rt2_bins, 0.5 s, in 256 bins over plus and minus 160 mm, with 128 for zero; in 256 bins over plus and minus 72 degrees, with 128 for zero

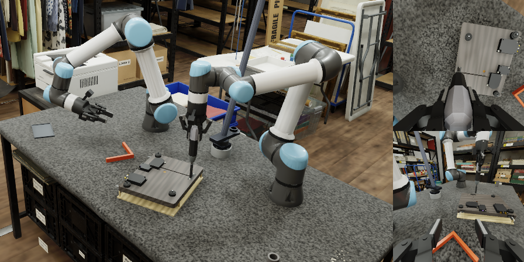R 449 -332 197, -49 84 -23, 87 50 1, 60. L 352 125 265, 1 2 -100, 50 -87 -1, 32. Camera 1482 1122 1032, -67 -59 -44, -69 72 9

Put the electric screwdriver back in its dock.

0 128 128 128 128 128 128 75 143 180 147 128 128 128 188
